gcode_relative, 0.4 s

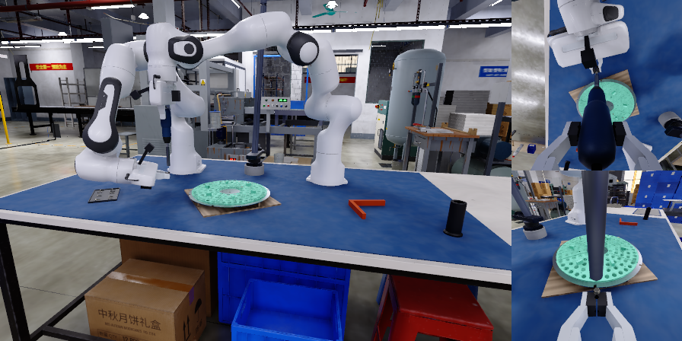R 493 -209 104, -46 87 -17, 88 47 0, 2. L 488 -202 317, 0 1 -100, -97 -26 0, 36. Camera 1406 326 380, -95 -21 -24, -22 97 1

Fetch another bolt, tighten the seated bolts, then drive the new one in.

T1 G91 G1 X0.0 Y-0.1 Z0.0 A0.0 B0.0 C0.0 S0.0
T2 G91 G1 X-0.1 Y0.3 Z-10.7 A0.0 B0.0 C0.0 S26.6
